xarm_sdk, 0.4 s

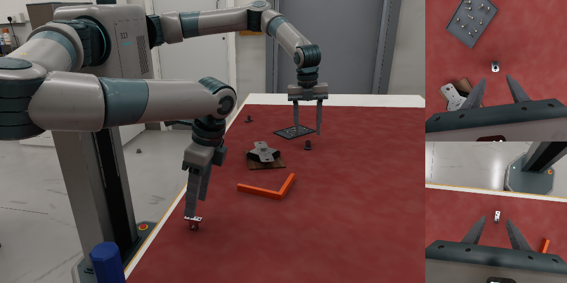R 438 -369 79, -23 1 -97, 5 100 0, 60. L 683 142 78, 6 0 -100, 100 4 6, 60. Base. Camera 672 -957 488, -28 88 -38, 96 27 -6
right.set_servo_cartesian([438.5, -368.7, 79.3, 179.9, -13.3, 177.3])
right.set_gripper_position(399)
left.set_servo_cartesian([683.3, 142.5, 78.0, 176.8, 0.4, 92.0])
left.set_gripper_position(400)
base.move(0.0, 0.0, 0.0)

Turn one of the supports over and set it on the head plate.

right.set_servo_cartesian([438.4, -368.7, 79.9, 180.0, -13.2, 177.2])
left.set_servo_cartesian([684.1, 140.7, 73.5, 180.1, 0.2, 86.4])
